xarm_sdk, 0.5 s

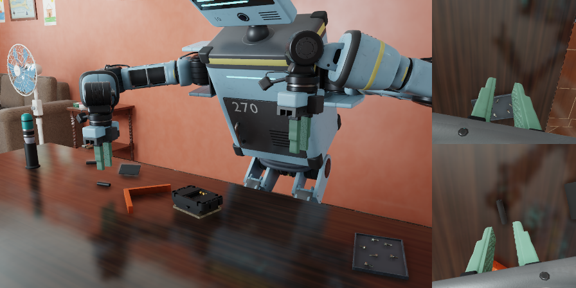R 502 -305 69, -1 1 -100, -97 -24 1, 26. L 449 281 197, 0 0 -100, -99 16 0, 24. Base. Camera 1237 604 414, -80 -55 -25, -57 82 -1
right.set_servo_cartesian([502.1, -304.7, 69.1, 179.5, 0.5, -76.1])
right.set_gripper_position(202)
left.set_servo_cartesian([449.1, 280.9, 196.6, 179.8, -0.2, -99.5])
left.set_gripper_position(184)
base.move(0.0, 0.0, 0.0)

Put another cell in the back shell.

right.set_servo_cartesian([503.1, -308.4, 55.3, 179.7, 0.0, -76.2])
left.set_servo_cartesian([448.8, 280.8, 196.8, 179.8, -0.2, -99.5])
